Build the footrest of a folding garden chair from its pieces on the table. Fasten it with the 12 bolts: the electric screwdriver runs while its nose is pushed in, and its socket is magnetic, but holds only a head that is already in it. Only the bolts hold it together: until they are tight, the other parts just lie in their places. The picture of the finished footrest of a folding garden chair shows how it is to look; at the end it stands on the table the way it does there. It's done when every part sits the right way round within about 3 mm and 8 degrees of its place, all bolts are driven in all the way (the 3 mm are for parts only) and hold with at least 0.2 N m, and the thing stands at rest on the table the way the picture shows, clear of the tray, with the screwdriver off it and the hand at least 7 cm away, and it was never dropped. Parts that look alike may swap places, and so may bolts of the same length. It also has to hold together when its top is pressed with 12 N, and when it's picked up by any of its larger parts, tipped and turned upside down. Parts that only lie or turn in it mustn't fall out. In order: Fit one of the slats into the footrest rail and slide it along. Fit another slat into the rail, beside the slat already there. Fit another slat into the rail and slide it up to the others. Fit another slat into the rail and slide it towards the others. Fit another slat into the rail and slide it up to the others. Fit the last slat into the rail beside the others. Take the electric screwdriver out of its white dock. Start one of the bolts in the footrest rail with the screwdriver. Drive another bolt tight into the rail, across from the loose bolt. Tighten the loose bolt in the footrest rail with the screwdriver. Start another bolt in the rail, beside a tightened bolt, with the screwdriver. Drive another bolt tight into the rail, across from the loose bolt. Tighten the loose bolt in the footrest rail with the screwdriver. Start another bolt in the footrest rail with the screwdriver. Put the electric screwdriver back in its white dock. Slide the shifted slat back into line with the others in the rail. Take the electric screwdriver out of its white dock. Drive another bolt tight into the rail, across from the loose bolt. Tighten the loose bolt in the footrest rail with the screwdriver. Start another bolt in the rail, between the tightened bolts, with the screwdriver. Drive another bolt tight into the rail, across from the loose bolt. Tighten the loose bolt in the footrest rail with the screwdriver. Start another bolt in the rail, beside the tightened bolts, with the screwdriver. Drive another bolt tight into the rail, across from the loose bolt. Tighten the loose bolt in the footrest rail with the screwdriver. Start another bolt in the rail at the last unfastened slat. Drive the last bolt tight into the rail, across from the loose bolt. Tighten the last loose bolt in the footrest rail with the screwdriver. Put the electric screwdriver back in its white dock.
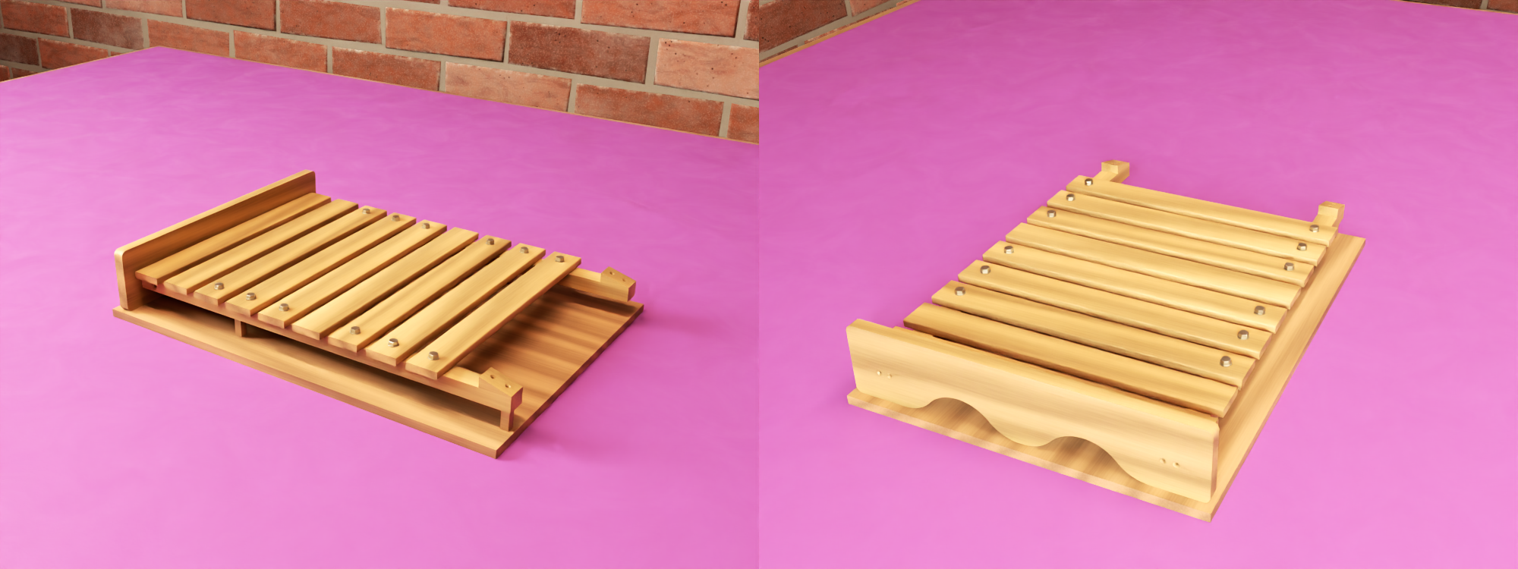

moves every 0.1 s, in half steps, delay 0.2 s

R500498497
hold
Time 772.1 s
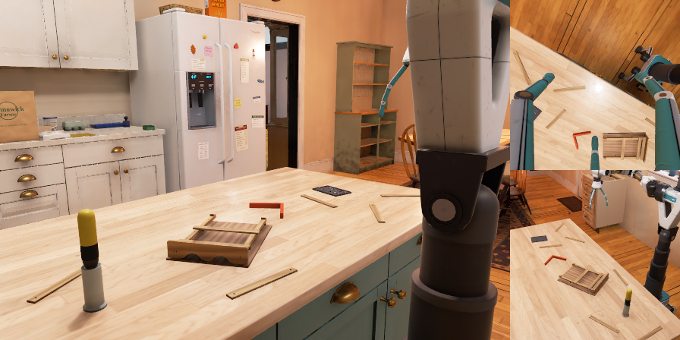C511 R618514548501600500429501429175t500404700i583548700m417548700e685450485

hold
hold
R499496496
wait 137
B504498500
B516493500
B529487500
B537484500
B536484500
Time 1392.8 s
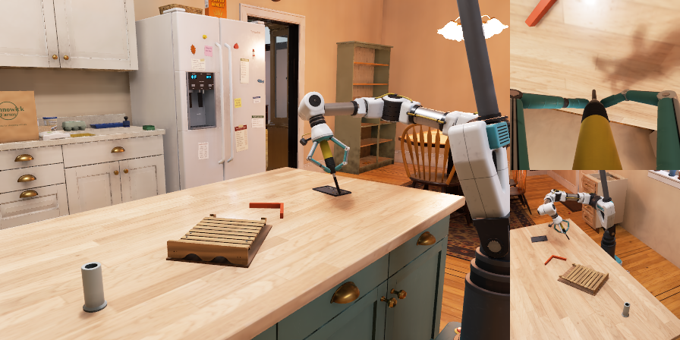C511 R571574600525590464590493543020t500483666i515508666m487508666e638514650

R562470540534518547500
R574480558538518555500
R578492575537514557500
R577504589533508556500e682498549
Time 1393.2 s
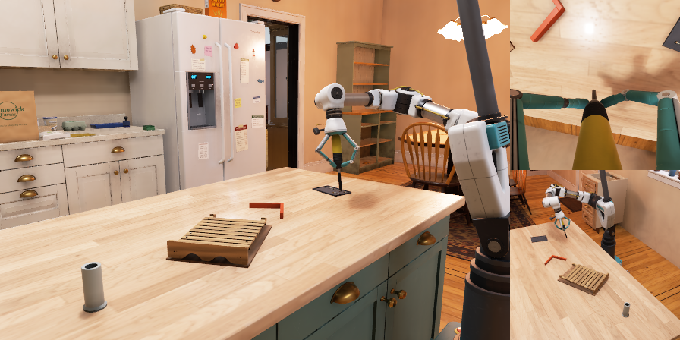C511 R578571608498598481594508534020t500483666i515508666m486508666e660505660

R569512599528502552500
R563516607521496545500
R557520612515492540500
R547524619507488536500
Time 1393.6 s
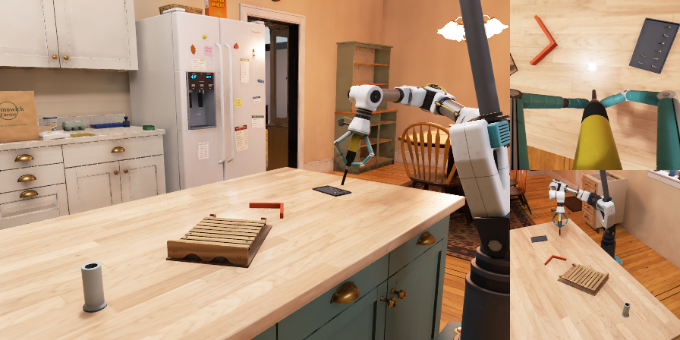C511 R587572623470595497589529534020t500483666i515508666m486508666e683505666

R541526622501484536500
R536530624496482532500
R532532627489482530500
R528536630482480531500
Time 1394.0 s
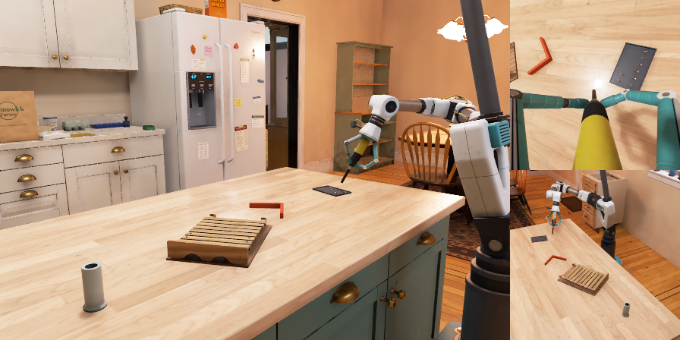C511 R594577646448585496577549542020t500483666i515508666m486508666e718521668

R526540632477478532500
R522544633471478534500
R518550631466478534500e509558498
R514556623460478533500
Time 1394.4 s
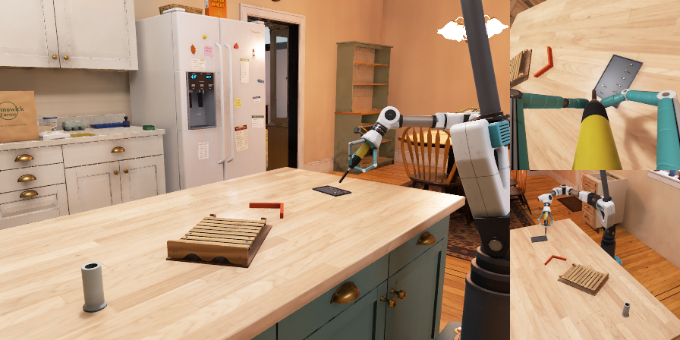C511 R598583666436573477561567543020t500483666i515508666m486508666e731533664

R511558608460480533500
R507548577466486528500
R506534547477492522500m519488486
R502516522487496513500t500520487
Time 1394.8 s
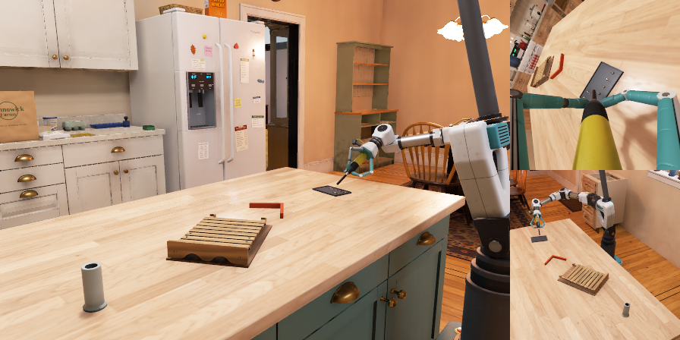C511 R599593684429553454543585531020t500483666i515508666m486508666e726543666

hold
hold
hold
hold
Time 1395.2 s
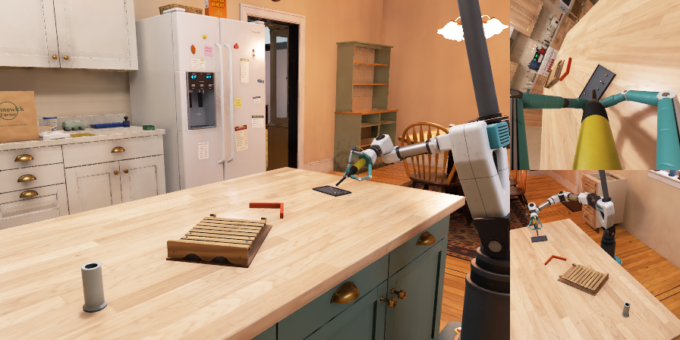C511 R600594687426545450537589526020t500483666i515508666m486507666e723547666

hold
hold
hold
hold
Ri474481476
hold
hold
Rm519489486
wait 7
Rt500521487
hold
R500496497
R500502500504498499500i474481477
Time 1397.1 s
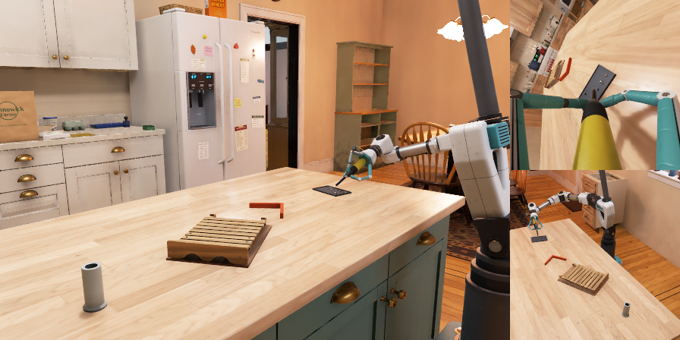C511 R599595687426546450537589526020t500483666i515508666m486508666e723547666

R498508504
R497512505506496501500
R497512505
R498506504504498502500
hold
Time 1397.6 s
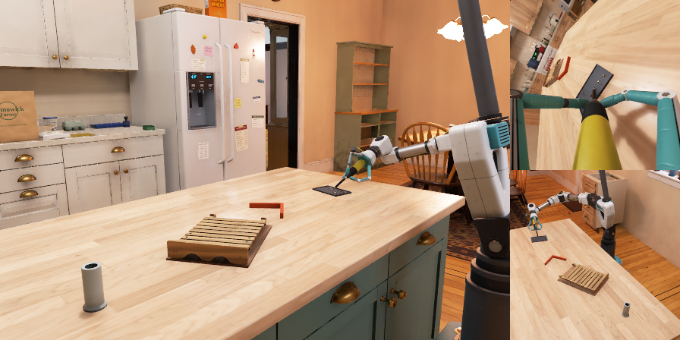C511 R599597688427546450536589529020t500483666i515508666m486508666e721548667

hold
hold
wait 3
R502498496
R502500496
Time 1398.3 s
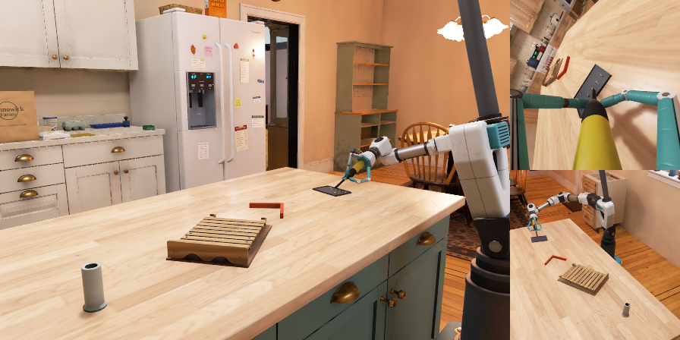C511 R599598689427546450535589530020t500483666i515508666m486508666e721548667

R502502496502500499500
R502502496
R502506496t500521486i474481476
R502508496
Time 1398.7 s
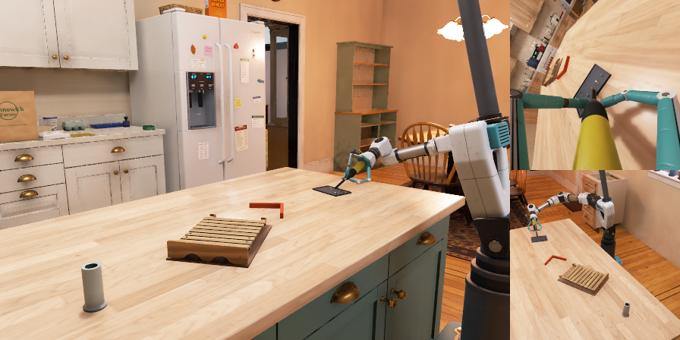C511 R599598689427546450535589530020t500483666i515508666m487508666e721548667

R500494497
hold
hold
hold
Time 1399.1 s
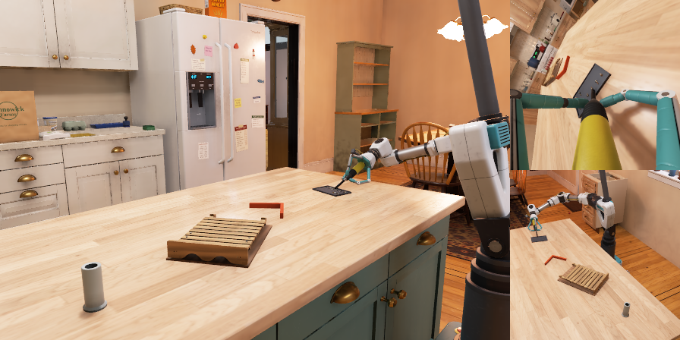C511 R599599688427546450535589530020t500483666i515507666m486507665e721549667

hold
Ri474482477
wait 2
Ri474481476
hold
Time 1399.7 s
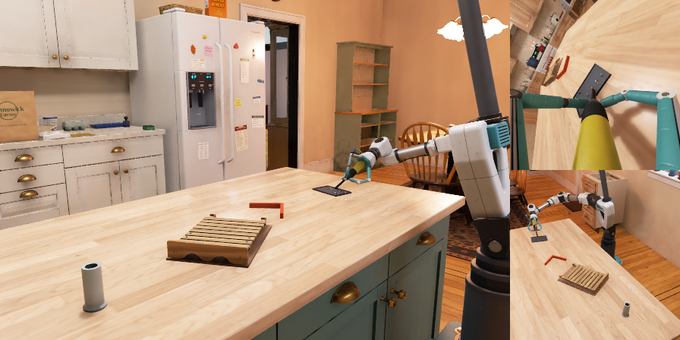C511 R599598688427546450536589530020t500483666i515508666m486507666e721548667

Ri474481477
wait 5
R498496494
R492496491
R488496489
R487494487
R487494487m518489486
R487496487
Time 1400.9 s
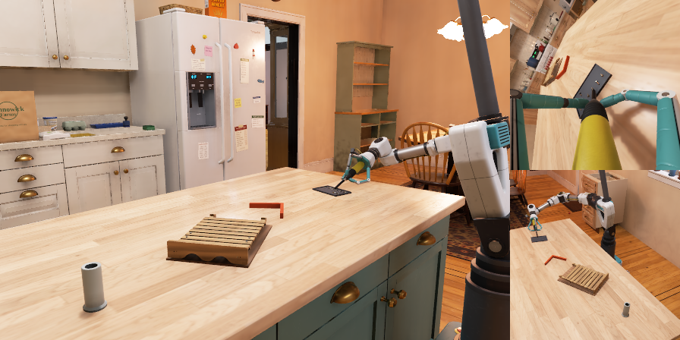C511 R598598688427546450536589530020t500483666i515508666m486507666e720548667

R485496489
R485496489
R485494489
R487494487
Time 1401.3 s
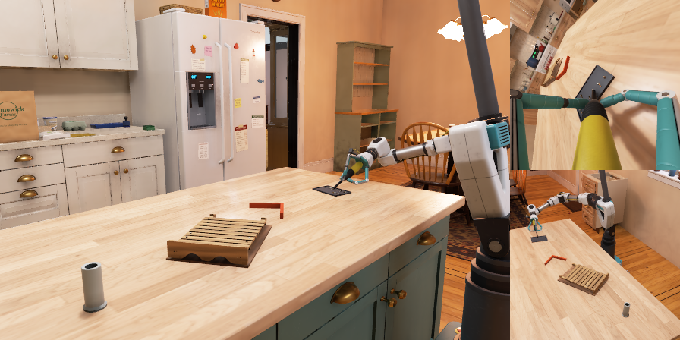C511 R595598686427546450536589530020t500483666i515508666m486507665e719549667

R487496487
R487496487
R487496487
R488494486
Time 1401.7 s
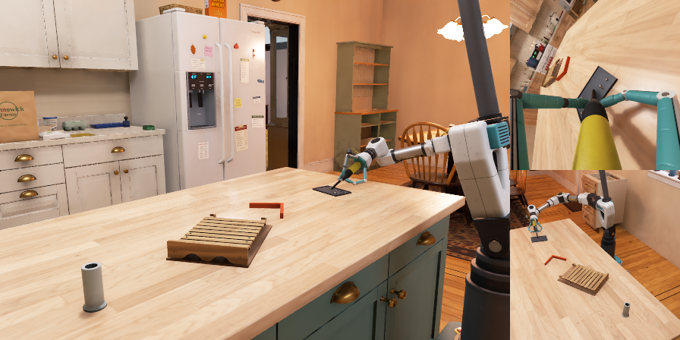C511 R593598684427546450536589530020t500483666i515508666m486507665e718549667

R488494486
R488496486
R488496489
R488498489
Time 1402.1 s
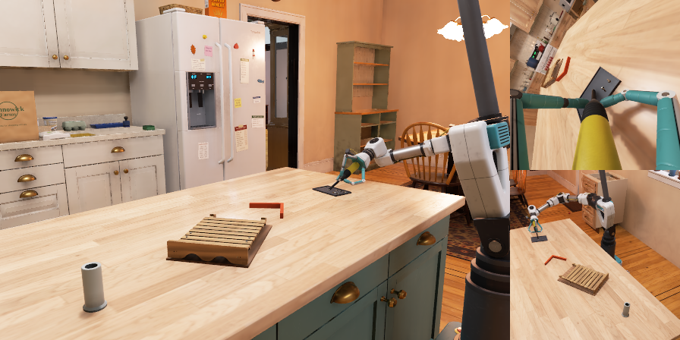C511 R591598683427546450536589530020t500483666i515508666m486507665e717549668

R487496487
R487496487
R487496487
R488496489
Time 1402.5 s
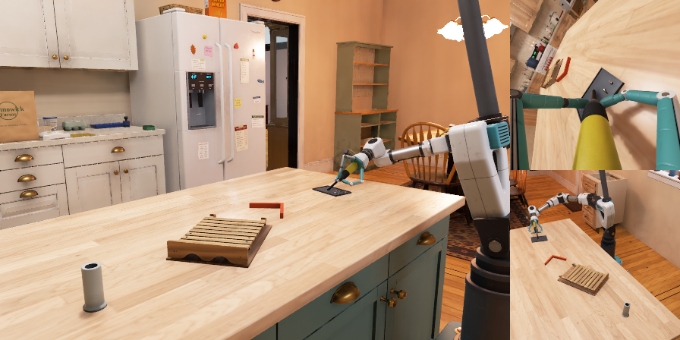C511 R588598681427546450536589530020t500483666i515508666m486507665e716550668

R491496489
R492494491
R495494491
R496494493
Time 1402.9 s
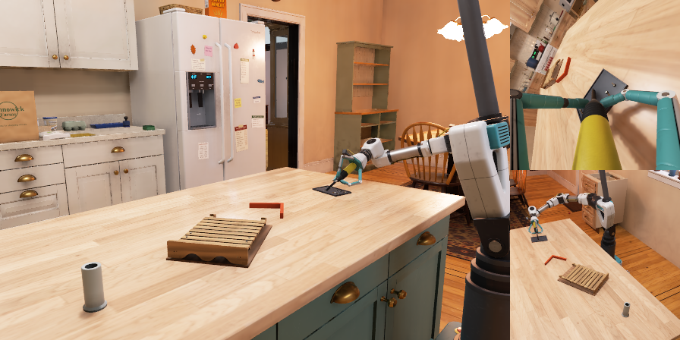C511 R586598680427546450536589530020t500483666i515508666m486507665e715550668

hold
R499496496
R500496497497502497500
R504496499491506492500
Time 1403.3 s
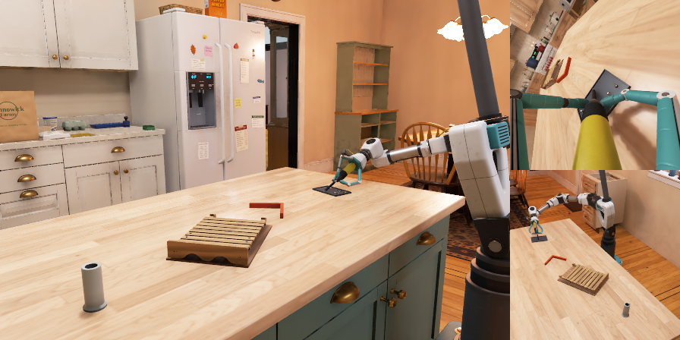C511 R586598679427546450536589530020t500483666i515508666m486507665e715550668

R507496502485510489500
R506496501488508489500
R502496499
R496496495
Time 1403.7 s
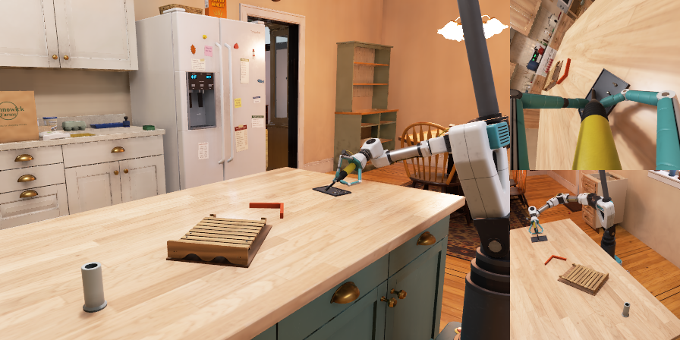C511 R586598679427546450539589525020t500483666i515508666m486507665e715550668

R495496494m518490487
hold
R498494494
R498492494
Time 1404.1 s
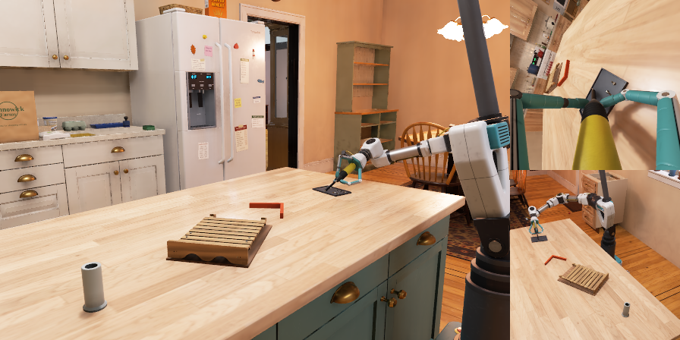C511 R586598679427546450542588521020t500483666i515508666m486507666e715550668

hold
R499490496
R500490497
hold
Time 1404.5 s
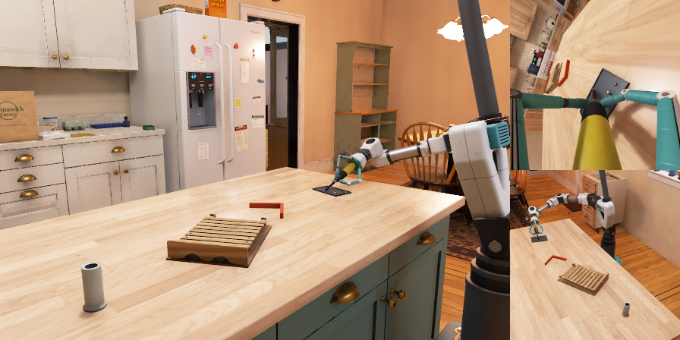C511 R585598679427547450542588521020t500483666i515508666m486507666e715550668

R503492500
R504490502
R508488504
R510486499
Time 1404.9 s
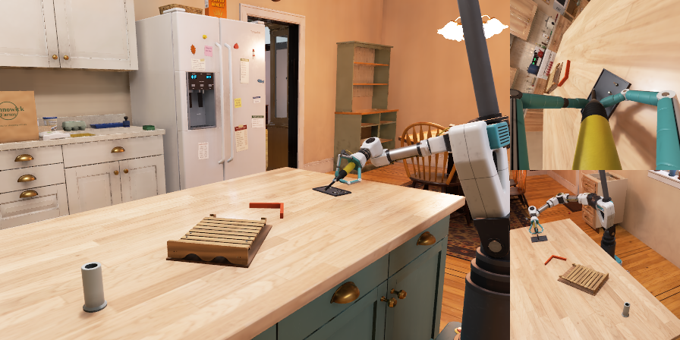C511 R585598679427547450542588521020t500483666i515508666m486507666e715549668

R512486495m518489487
R512486490e510492499
R511486488
hold
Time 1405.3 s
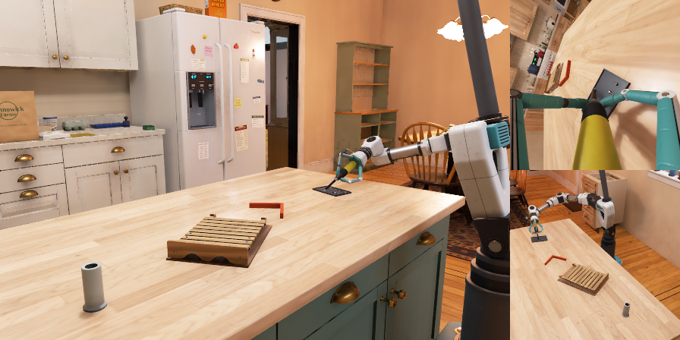C511 R587596679427547450542588521020t500483666i515508666m486507666e716549668

hold
hold
Rt500522485
hold
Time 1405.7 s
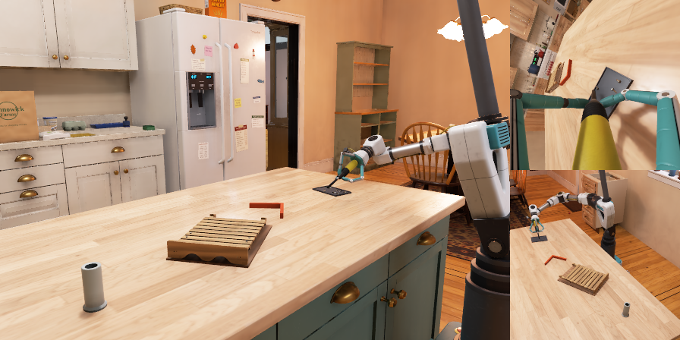C511 R588595678427547450542588521020t500483666i515508666m486507666e718547668

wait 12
R503500495507504502500
R508504491514512507500
R513508487518518509500i475481477
R513508487519520510500
R509506490516516507500
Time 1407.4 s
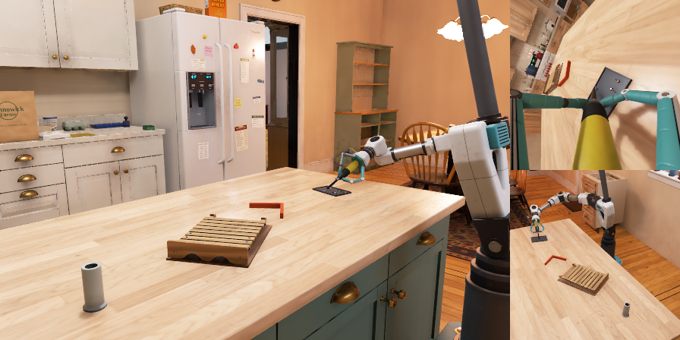C511 R589596678423547456540588524020t500483666i515508666m486507666e723547666

R505502493511510504500
hold
hold
Ri474481477
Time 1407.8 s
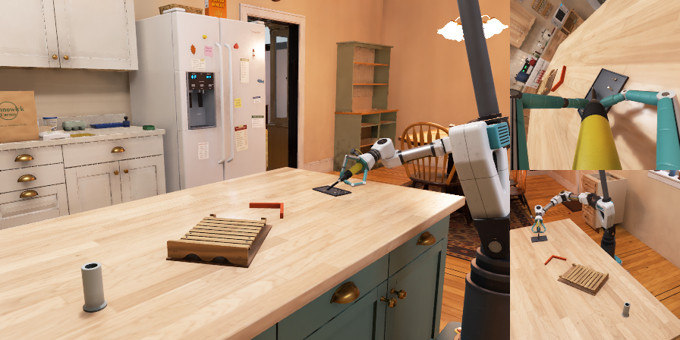C511 R589597677419547465539588527020t500483666i515508666m486507666e729547664

R502496496500500500500
hold
hold
hold
R500498497
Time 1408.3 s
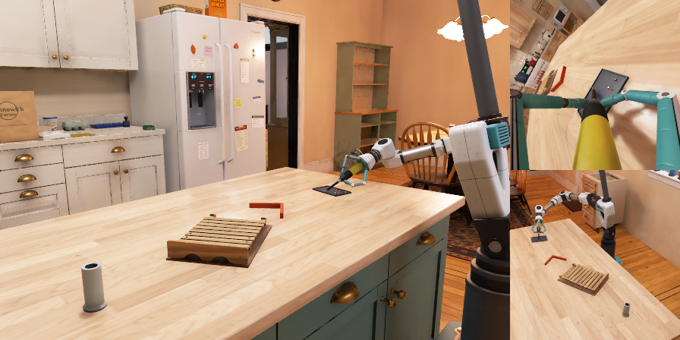C511 R590597677419546465539588527020t500483666i515508666m486507666e729547664

R500500497
R500504497
R502504499
R502504499
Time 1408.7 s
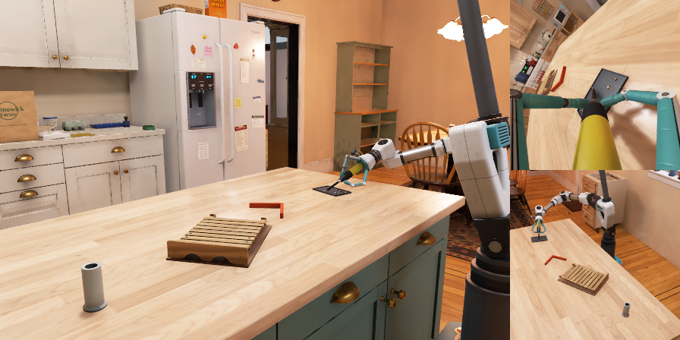C511 R590598677418546465538588527020t500483666i515508666m486507666e729548664

R500504497
R500506497
R500494497m518490487
Rt500521486
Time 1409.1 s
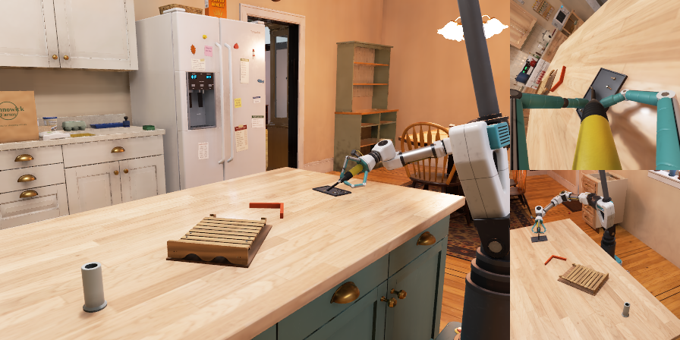C511 R590599678418546465538589527020t500483666i515507666m486507666e729548664

Rt500522486
Rt500522485i475481477
hold
Ri475481478
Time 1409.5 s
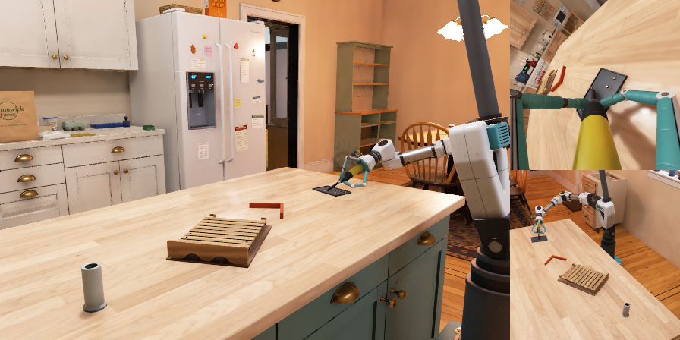C511 R590599677418546465538588527020t500483666i515507666m486507666e729548664

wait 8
R499496498
R497496497
R495496497
R492496494
R489496493
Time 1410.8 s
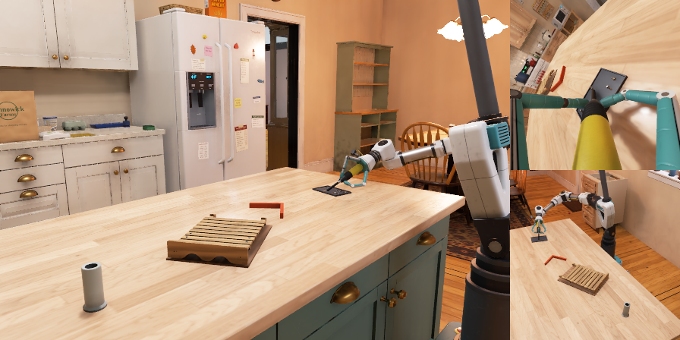C511 R589599678418546465538588527020t500483666i515507666m486507666e729548664

R488496492
R490496491
R491496492
hold
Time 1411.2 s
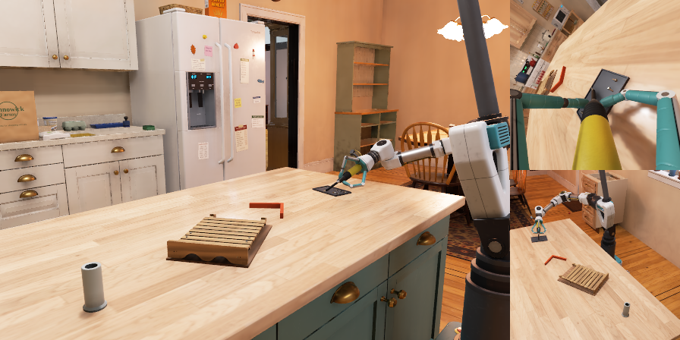C511 R588599677418546465538588527020t500483666i515507666m486507666e728548665

R495498497
R496498495
Ri475481477
R499496496499502496500
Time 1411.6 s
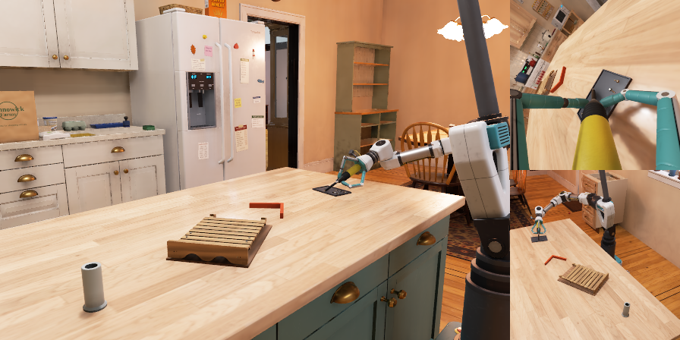C511 R587599676418546465538588527020t500483666i515507666m486507666e727549665

R502496499491506492500i475481478
R504496499484510490500
hold
Ri475481477
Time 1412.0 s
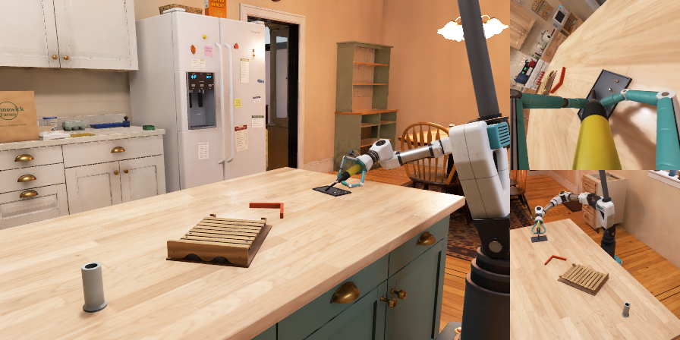C511 R587598676419547465541588523020t500483666i515507666m486507666e727548665

R500496497
R496496495
Ri475481478
R496496495
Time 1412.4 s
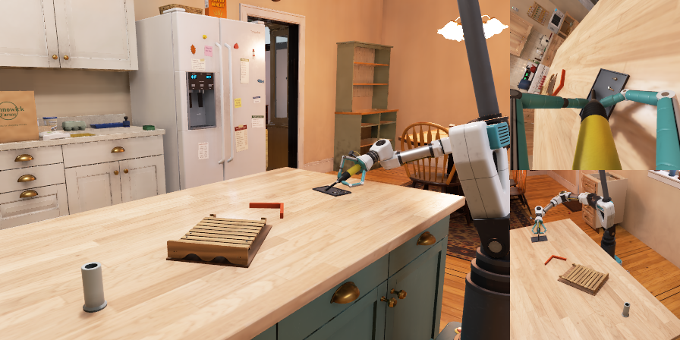C511 R587598676419546465543589518020t500483666i515507666m486507666e727548665

R496494495
Rt500522485
R496492495
R496492495
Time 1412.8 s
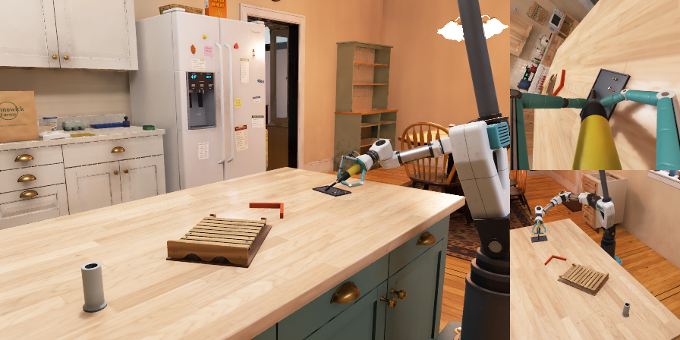C511 R587598676419547465543588518020t500483666i515507666m486507666e727548665

hold
R500492497
R504492499
R507490499
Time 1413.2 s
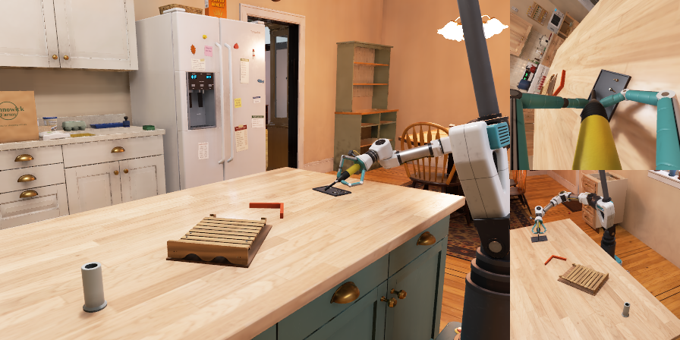C511 R586598676419547465543588518020t500483666i515507666m486507666e727548665

R510488499
R512486495499500498500
R512486490
R511486485
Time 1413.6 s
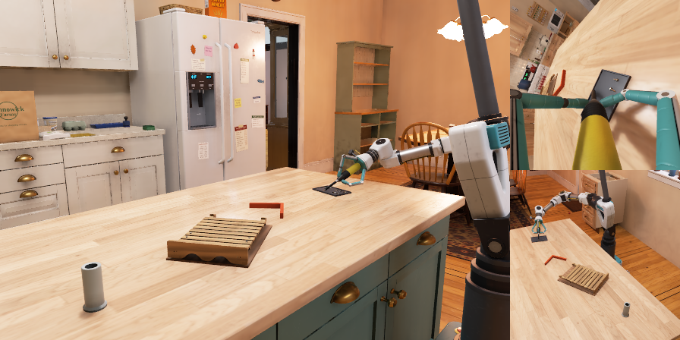C511 R587597676419547465543588518020t500483666i515507666m486507666e727547665

hold
hold
hold
hold
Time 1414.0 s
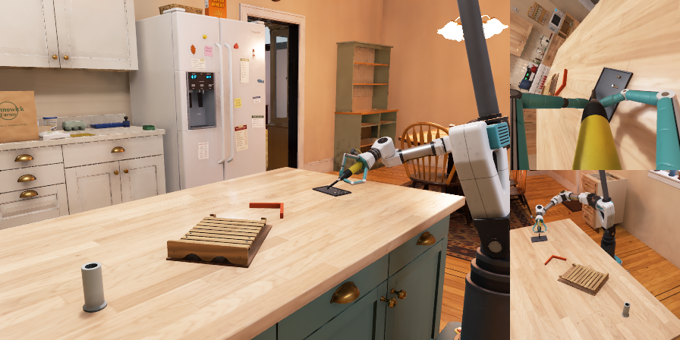C511 R589596675419547465543588517020t500483666i515507666m486507666e729547664

hold
hold
hold
hold
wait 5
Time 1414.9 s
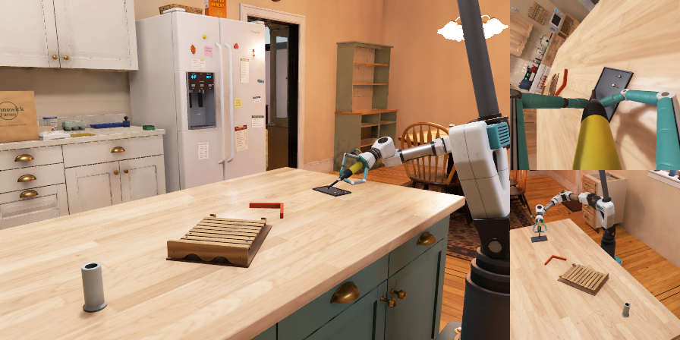C511 R589596675419547465543588517020t500483666i515507666m486507666e730547664

hold
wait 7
R500486497
R500468497
R502448496
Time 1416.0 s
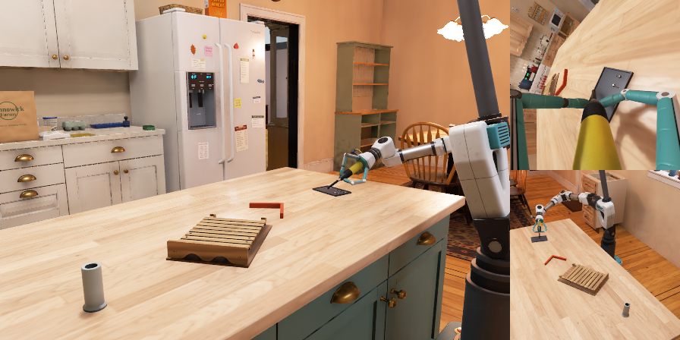C511 R589595675419547465543588517020t500483666i515507666m486507666e730547664

R503432497
R503432497
R502440499
R500458497m518489487
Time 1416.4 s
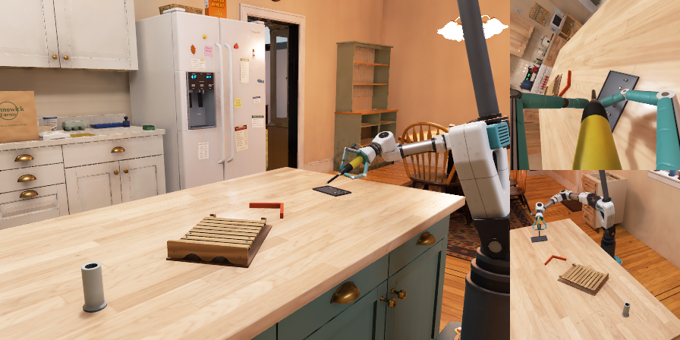C511 R589586675419547465543588517020t500483666i515507666m486507666e731544664

hold
hold
hold
R500494497
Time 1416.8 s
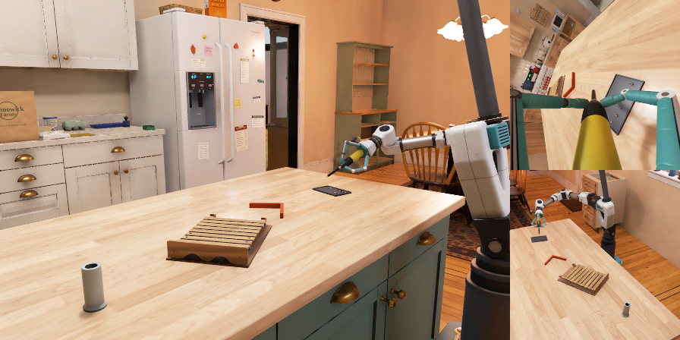C511 R589582675419547465543588517020t500483666i515507666m486507666e731542664

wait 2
B500502500
B498510500
B495522500
B492535500
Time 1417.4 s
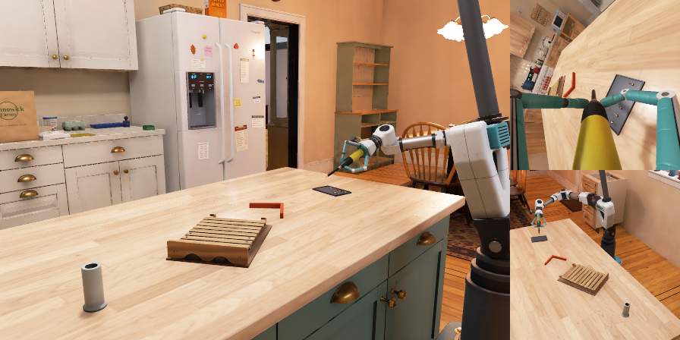C511 R589582675419546465543589517020t500483666i515507666m486507666e730542663

Ri475482478 B489545500
B487553501
B486558501
Ri475481478 B485561500
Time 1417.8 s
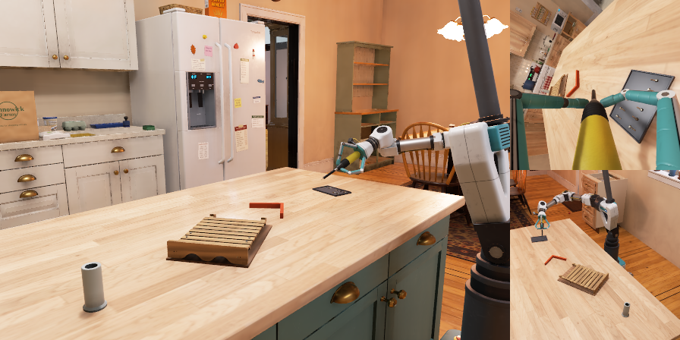C511 R578581657419547465543588518020t500483666i515508666m486507666e719542647

B485561500
B485559500
B486556501
B487552501
